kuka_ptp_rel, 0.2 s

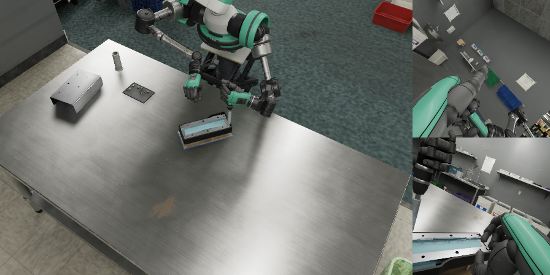R joints 117 15 -105 109 23 -61 113, 552 164 136, 39 41 -83, 85 18 49, 7, tips 17 31 107, 18 63 108, 6 44 74, -10 40 66, -22 39 59. L joints 46 34 15 86 127 -89 29, 512 276 293, -43 -90 10, -89 41 -19, 0, tips 66 -95 79, 22 -42 73, 5 -40 72, -11 -36 70, -29 -42 72. Torso joints 133. Base. Camera 1542 853 1349, -53 -35 -77, -54 84 -1

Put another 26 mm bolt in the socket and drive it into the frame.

L: PTP_REL {A1 -0.16, A2 -0.08, A3 0.03, A4 0.05, A5 -0.03, A6 -0.01, A7 -0.12}
